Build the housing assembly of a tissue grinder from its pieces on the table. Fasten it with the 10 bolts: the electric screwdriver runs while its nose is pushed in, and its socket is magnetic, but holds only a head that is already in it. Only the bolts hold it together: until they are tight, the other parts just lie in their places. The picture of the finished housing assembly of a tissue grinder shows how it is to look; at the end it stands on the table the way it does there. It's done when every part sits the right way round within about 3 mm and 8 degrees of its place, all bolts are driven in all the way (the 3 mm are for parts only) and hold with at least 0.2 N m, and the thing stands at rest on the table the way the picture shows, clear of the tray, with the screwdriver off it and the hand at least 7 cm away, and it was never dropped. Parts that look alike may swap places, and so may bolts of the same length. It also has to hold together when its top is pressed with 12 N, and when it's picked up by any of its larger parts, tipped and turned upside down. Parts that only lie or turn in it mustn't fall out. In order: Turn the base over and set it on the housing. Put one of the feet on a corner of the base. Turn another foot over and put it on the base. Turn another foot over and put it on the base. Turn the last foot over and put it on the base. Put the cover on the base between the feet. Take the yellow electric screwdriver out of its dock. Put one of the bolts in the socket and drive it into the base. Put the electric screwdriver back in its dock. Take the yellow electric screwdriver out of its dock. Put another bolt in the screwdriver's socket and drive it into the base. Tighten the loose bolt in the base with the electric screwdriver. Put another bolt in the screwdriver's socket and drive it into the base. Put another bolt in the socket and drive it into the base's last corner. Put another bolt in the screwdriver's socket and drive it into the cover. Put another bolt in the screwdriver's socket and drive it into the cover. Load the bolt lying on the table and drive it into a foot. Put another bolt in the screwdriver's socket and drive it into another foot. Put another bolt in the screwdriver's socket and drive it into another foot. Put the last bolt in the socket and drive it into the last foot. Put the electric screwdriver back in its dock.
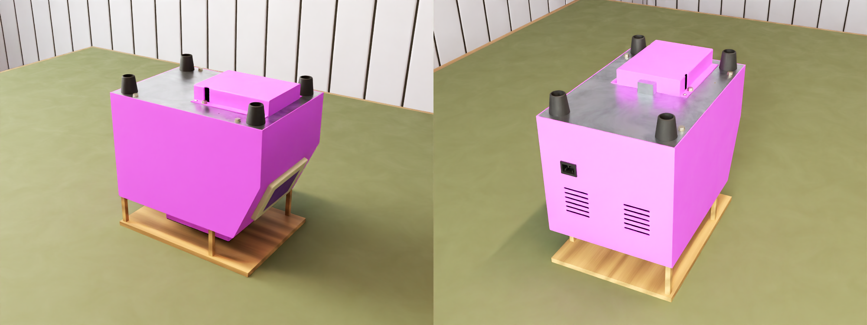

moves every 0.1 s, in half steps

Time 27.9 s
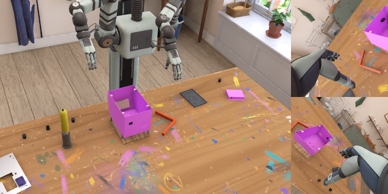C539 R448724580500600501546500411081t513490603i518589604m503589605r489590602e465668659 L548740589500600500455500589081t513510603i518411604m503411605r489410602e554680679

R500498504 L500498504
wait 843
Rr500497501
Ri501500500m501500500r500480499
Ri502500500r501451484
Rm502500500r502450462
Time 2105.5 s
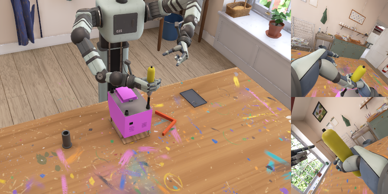C539 R530725550593495535535499406000t511547597i517537603m504532600r490536601e433701600 L542702561423534445442500581060t513511603i513413604m506464562r492466556e578672677

R498498500
R500498500
R500498500
R500498500
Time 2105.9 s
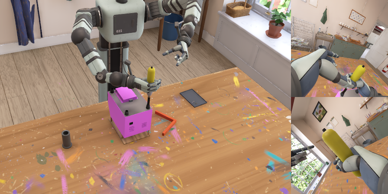C539 R530725550593495535535499407000t511547597i517537603m504532600r490536601e434701600 L542702562424534445442500581060t513511603i513413604m506464562r492466556e578672677

hold
R500498504
R499498506
hold
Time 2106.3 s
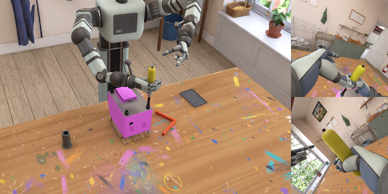C539 R531725550593495535535499406000t511547597i517537603m504532600r490536601e434701600 L542702561423534445442500581060t513511603i513413604m506464562r492466556e578672677

hold
hold
hold
hold
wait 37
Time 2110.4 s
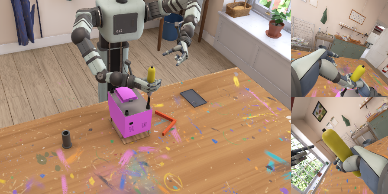C539 R530725550593495535535499406000t511547597i517537603m504532600r490536601e434701600 L542702561423534445442500581060t513511603i513413604m506464562r492466556e578672677

hold
hold
hold
hold
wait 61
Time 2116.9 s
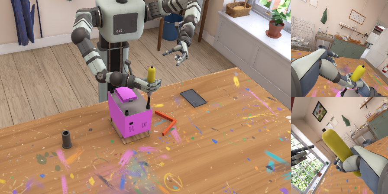C539 R530725550593495535535499406000t511547597i517537603m504532600r490536601e434701600 L542702561423534445442500581060t513511603i513413604m506464562r492466556e578672677

hold
hold
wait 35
Lt500498501i500501500
L496500500t500491502i500504501
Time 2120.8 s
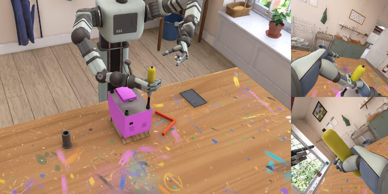C539 R530725550593495535535499406000t511547597i517537603m504532600r490536601e434701600 L542702561424534445442500581058t512510603i513415605m506464562r492466556e578672677

L492502499t500488502i500507501
R498502502 L485504494t500486501i500507500
R498504502 L481506490i500506499
R498506502 L476510486t500499499i500504498
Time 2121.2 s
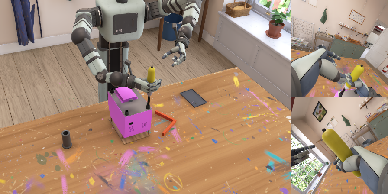C539 R530725550593495535535499406000t511547597i517537603m504532600r490536601e434702600 L539703560424534445442500581039t512496605i513425606m506464562r492466556e577672674

R498506502 L474512485t500498499i500499499
R498506502 L474510485t500499500i500501500
L472510485t500497500i500505500
L472510485t500493500i500510500m500500498r500500498
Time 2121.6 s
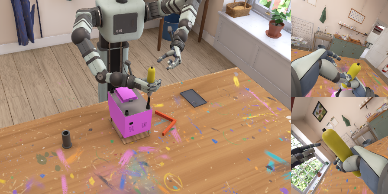C539 R530726550593496535535499406000t511547597i517537603m504532600r490536601e434702600 L533706556423534445442500581034t513493605i513429605m506464562r492466556e574673670

L474510485t500489500i500511500m500500497
L476512484t500502500i500497500m499500501r500500501
L476512486i500493500r500500501
L481506490r500500501
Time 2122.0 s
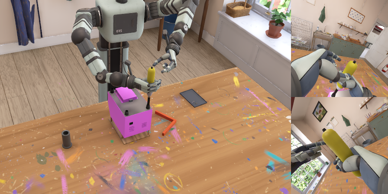C539 R530726550593496535535499406000t511547597i517537603m504532600r490536601e434702600 L528709552423534445442500581033t513492605i513429606m505464562r492466555e570674665

L485504494
L492502497
hold
L500498502
hold
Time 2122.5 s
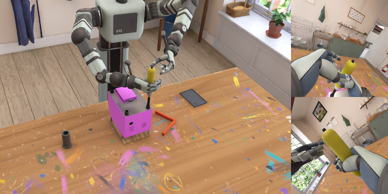C539 R530726550593496535535499406000t511547597i517537603m504532600r490536601e434702600 L526709551423534445442500581036t513494605i513428605m505464562r492466555e569675663

hold
hold
hold
hold
hold
hold
hold
hold
hold
hold
Rt505516490
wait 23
Rr501497499
hold
hold
hold
Lt500499500
L496500500i500501500
L494502499t500490500i500510500m501500499r500500499
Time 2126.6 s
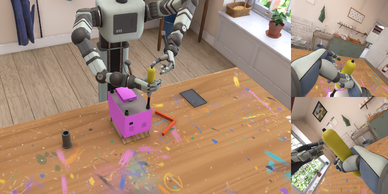C539 R530726550593496535535499406000t512547597i517537603m504532600r490536601e434702600 L526709551423534445442500581035t513494605i513428605m505464562r492466555e568675663

L487506493t501478497i501521497m501500497r500500498
L483508490t500501500i500499500m500500499r500500499
L479508488t500507500i500492500m500500501r500500501
L479508488m500500502
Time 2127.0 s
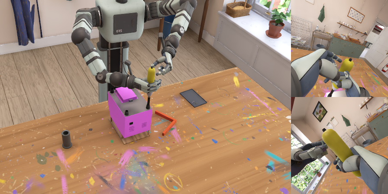C539 R530726550593496535535499406000t512547597i517537603m504532600r490536601e434702600 L523711549423534445442500581025t513487604i513434605m505464561r492466554e566676661

L483508490
L489506493
hold
hold
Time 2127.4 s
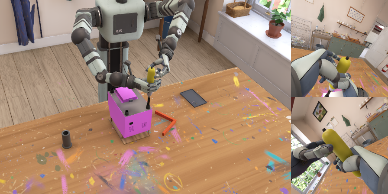C539 R530726550593496535535499406000t512547597i517537603m504532600r490536601e434702600 L520712547423534445442500581031t513491604i513430605m505464562r492466555e564677658

Lt500498500i500501500
Lt500494500i500504500
Li500505500
Rt505515491 Lt500495500i500505500
Lt500495500i500506500
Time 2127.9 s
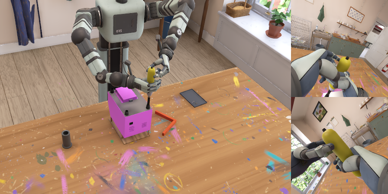C539 R530726550593496535535499406000t512547597i517537603m504532600r490536601e434702600 L521712547423534445442500581023t513485604i513435605m505464562r492466555e564677658

Lt501483497i501517497m500500498r500500498
Lt502474492i503525492m500500497
Lt503471490i504528490r500500497
Lt504465485i505533485m500500497
Lr500500498
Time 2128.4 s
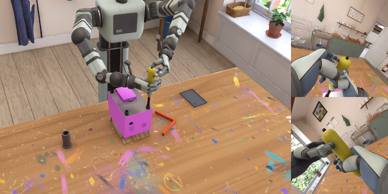C539 R530726550593496536536499407000t512547597i517537603m504532600r490536601e434702600 L521712547423534445442500581015t513480604i513441605m505464558r492466552e564677658

Lt504463483i506535483m500500497r500500498
Lr500500498
Lm500500497r500500498
Lr500500498
Lm500500498r500499498
Lm500499498
hold
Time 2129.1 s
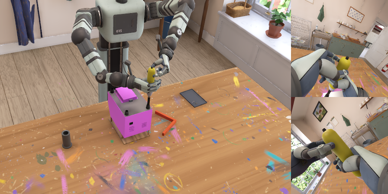C539 R530726550593496536536499407000t512547597i517537603m504532600r490536601e434702600 L521712547423534445442500581015t513480604i513441605m506463553r492465548e564677658

Lm500499499r500499499
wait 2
Lr500499499
R498506502
L500500502
R498508502 L500502502
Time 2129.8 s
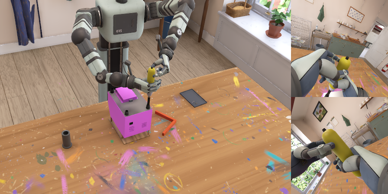C539 R530726550593496536536499407000t512547597i517537603m504532600r490536601e434702600 L521712547423534445442500581016t513480604i513441605m505462553r492464546e564677658

hold
R498508502 L500502502
hold
R498508502 L500502502
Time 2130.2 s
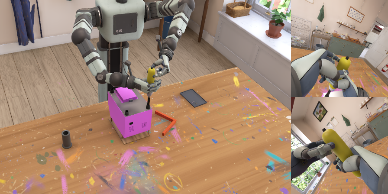C539 R530726550593496536536499407000t512547597i517537603m504532600r490536601e434702600 L521713547423534445442500581016t513480604i513441605m505462553r492464546e564677658

hold
L498502502
R498508502
hold
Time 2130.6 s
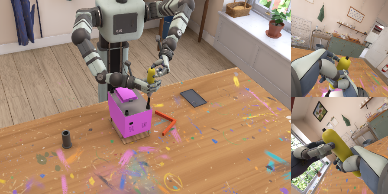C539 R530727550593496536536499407000t512547597i517537603m504532600r490536601e434702600 L520713547423534445442500581016t513480604i513440605m505462553r492464546e564678658

hold
hold
R500508502 L500502502
hold
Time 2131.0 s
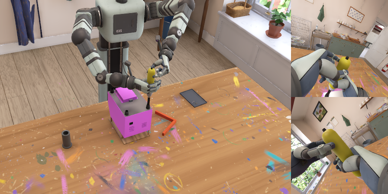C539 R530727550593496536536499407000t512547597i517537603m504532600r490536601e434703600 L520713547423534445442500581016t513480604i513440605m505462553r492464546e564678658

hold
hold
L500502500
R498508502
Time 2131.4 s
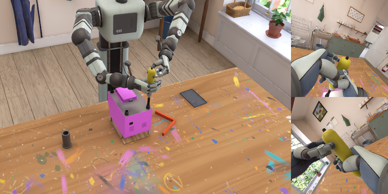C539 R530727550593496535535499407000t512547597i517537603m504532600r490536601e434703600 L521714547423534445442500581016t513480604i513440605m505462553r492464546e564678658

hold
hold
hold
L500502502
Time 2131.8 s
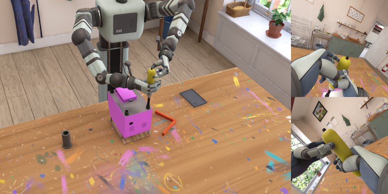C539 R530727550593496536536499407000t512547597i517537603m504532600r490536601e434703600 L520714547423534445442500581016t513480604i513441605m505462553r492464546e564678658

R498508502
hold
R498508502
hold
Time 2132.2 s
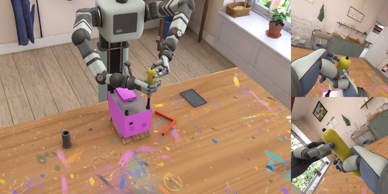C539 R530727550593496536536499407000t512547597i517537603m504532600r490536601e434703600 L520714547423534445442500581016t513480604i513441605m505462553r492464546e564678658

hold
hold
hold
hold
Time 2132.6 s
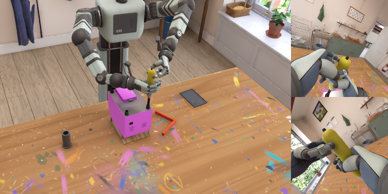C539 R530728550593496536536499407000t512547597i517537603m504532600r490536601e434703600 L520714547423534445442500581016t513480604i513441605m505462553r492464546e564678658

hold
Rr501497498
hold
Rr500498498
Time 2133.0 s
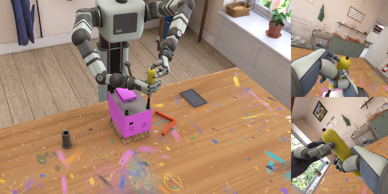C539 R530728550593496536536499407000t512547597i517537603m504532600r491535600e434703600 L520714547423534445442500581016t513480604i513441605m505462553r492464546e564678658

Rr500499499
Rt506515491
Rr500499500
Rr499500500
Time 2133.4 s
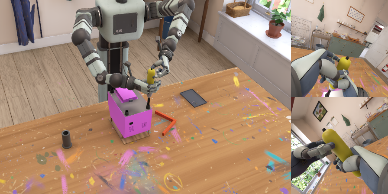C539 R530728550593496536536499407000t512547597i517537603m504532600r491535600e434703600 L520714547423534445442500581016t513480604i513441605m505462553r492464546e564678658

hold
Rr501499499
hold
R498504502
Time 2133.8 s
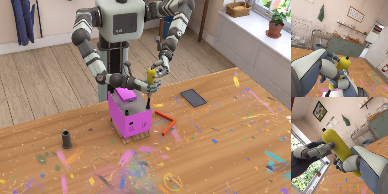C539 R530728550593496536536499407000t512547597i517537603m504532600r491536600e434703600 L520714547423534445442500581016t513480604i513441605m505462553r492464546e564678658

R498502502 L500496502
R500500502r499500500 L500494502
R498498502 L500494502t502478493i503521493
L500494502t500498500i500502500
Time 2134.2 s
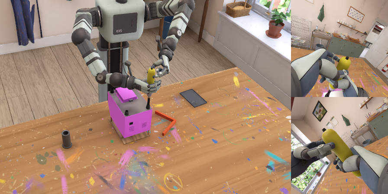C539 R530727550593496536536499407000t512547597i517537603m504532600r490537600e434702600 L520713547423534445442500581016t513480604i513441605m505462553r492464546e564678658

R498500504 Lt500501500i500499500
Rr501498500 L500496502
Lt500500499
Li500499500
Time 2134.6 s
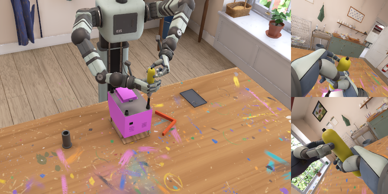C539 R530727550593496536536499407000t512547597i517537603m504532600r490537601e434702600 L521713547423534445442500581020t512483604i513439605m505462553r492464546e564677658

L503496506t501503500i500496500
Rr500498499 L511492511t501509500i500491500m500501504r500501504
L524488520t500511500i500489500m500500505r500503505
L538482532t500507500m500500505r500502506
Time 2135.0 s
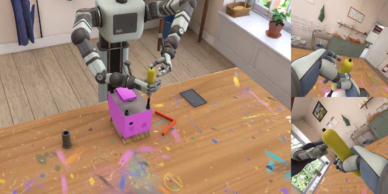C539 R530727550593496535535499407000t512547597i517537603m504532600r490536601e434702600 L524711549424534445442500581034t513492604i513429605m505463557r492466551e566676660

L551476541i500497500m500500505r500501505
L559474544m500500504
L557474540i500501500m500501503r500500502
L544478533m500500502e536498532
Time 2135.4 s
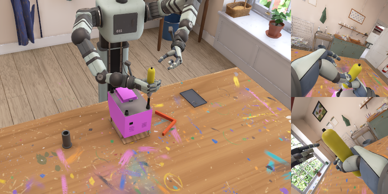C539 R530727550593496535535499407000t512547597i517537603m504532600r490536601e434702600 L535706557424534445442500581035t513494604i513428605m505463561r492466555e574673670

L529486523r500500501
hold
L500498504
hold
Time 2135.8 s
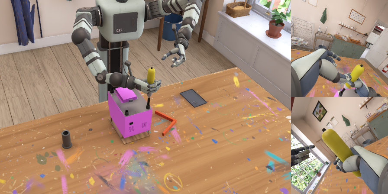C539 R530727550593496535535499407000t512547597i517537603m504532600r490536601e434702600 L539705560423534445442500581035t513494604i513428605m505463562r492466555e578673674

R498500502
hold
hold
hold
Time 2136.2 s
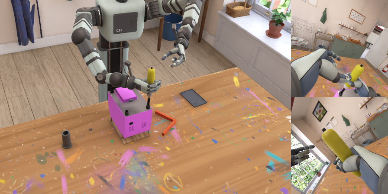C539 R530727550593496535535499406000t512547597i517537603m504532600r490536601e434702600 L539705560424534445442500581035t513494604i513428605m505463562r492466555e578673674

hold
hold
Rr501498499
hold
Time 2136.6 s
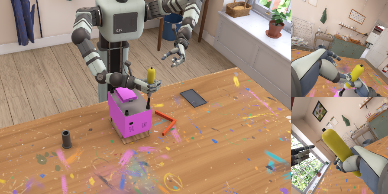C539 R530727550593496535535499406000t512547597i517537603m504532600r490536600e434702600 L539705560424534445442500581035t513494604i513428605m505463562r492466555e578673674

hold
hold
Rr500499499
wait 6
Ri498484491
hold
Rr500500501
hold
Rr500499500
Rr501497498
hold
hold
Rr500499500
Rr499500500
hold
Rr500499500
